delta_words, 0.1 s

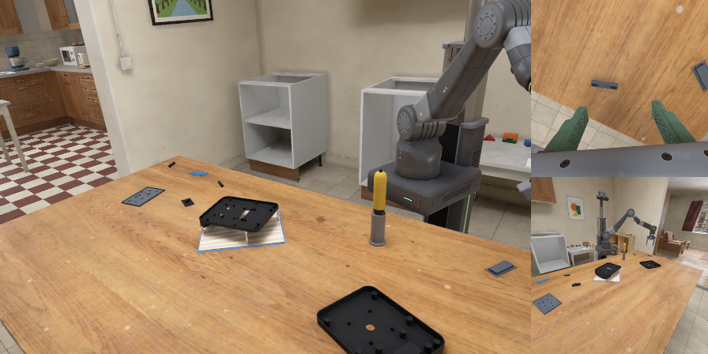R 511 451 558, 0 100 1, 9 -1 100, 78. Base. Camera 630, -3 40 92, 100 8 0

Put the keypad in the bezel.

R right 11 down 47 near 15 tipnear 1 cw 5 B500500500
